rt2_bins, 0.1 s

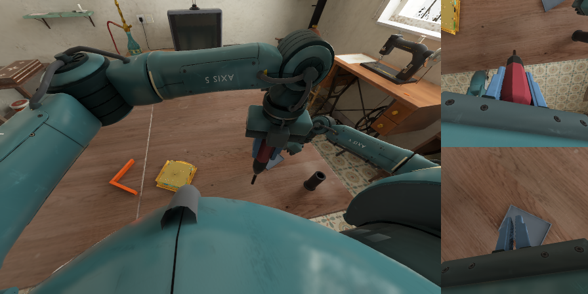R 453 -322 89, 27 47 -84, 87 -50 0, 6. L 296 -163 308, 0 0 -100, -34 -94 0, 33. Base. Camera 104 -15 598, 62 -12 -77, -20 -98 0

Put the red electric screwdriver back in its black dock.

0 130 114 129 124 130 128 236 128 128 128 128 128 128 255 128 128 128
